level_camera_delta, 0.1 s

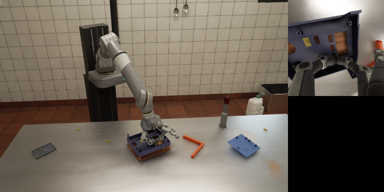R 55 836 1031, 23 97 -2, 94 -22 26, 0, tips 0 -13 158, 30 115 164, 0 9 160, -30 116 164. Base. Camera 883, -1 47 88, 100 2 0

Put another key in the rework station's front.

R499504501499502500500t500501499i500500500m500497499r500500500 B500500500
